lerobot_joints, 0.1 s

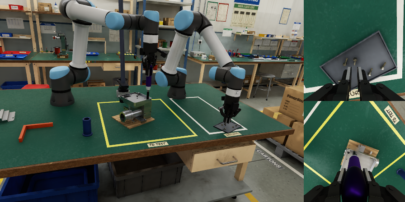R joints 40 12 85 97 89 -5, 420 55 295, 0 2 -100, 71 -71 -1, 34. L joints -22 19 116 135 90 -33, 590 491 49, 0 0 -100, 19 98 0, 11. Camera 1445 -292 544, -88 32 -36, 32 95 7
{"right_j1.pos": 39.7, "right_j2.pos": 11.8, "right_j3.pos": 84.7, "right_j4.pos": 97.3, "right_j5.pos": 89.4, "right_j6.pos": -5.3, "right_grip.pos": 39, "left_j1.pos": -22.1, "left_j2.pos": 19.1, "left_j3.pos": 115.6, "left_j4.pos": 134.6, "left_j5.pos": 89.8, "left_j6.pos": -33.0, "left_grip.pos": 13}

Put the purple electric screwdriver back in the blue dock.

{"right_j1.pos": 38.7, "right_j2.pos": 10.8, "right_j3.pos": 82.4, "right_j4.pos": 93.5, "right_j5.pos": 89.7, "right_j6.pos": -6.2, "right_grip.pos": 28, "left_j1.pos": -22.1, "left_j2.pos": 19.1, "left_j3.pos": 115.6, "left_j4.pos": 134.6, "left_j5.pos": 89.8, "left_j6.pos": -33.0, "left_grip.pos": 13}
